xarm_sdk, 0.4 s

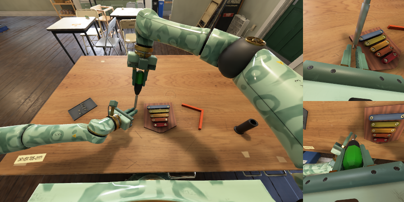R 507 52 228, -29 21 -93, 14 -96 -26, 34. L 451 90 78, 71 -50 -50, -57 -82 0, 13. Base. Camera 166 -1 544, 60 -1 -80, -1 -100 0
right.set_servo_cartesian([506.8, 52.3, 228.4, -164.5, 14.6, 12.2])
right.set_gripper_position(264)
left.set_servo_cartesian([450.8, 90.4, 77.9, 179.7, -59.7, -34.7])
left.set_gripper_position(97)
base.move(0.0, 0.0, 0.0)

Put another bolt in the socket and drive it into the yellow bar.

right.set_servo_cartesian([487.7, 28.9, 246.5, -168.9, 10.4, 11.2])
right.set_gripper_position(0)
left.set_servo_cartesian([426.7, 113.6, 89.0, 174.3, -59.0, -28.5])
left.set_gripper_position(66)
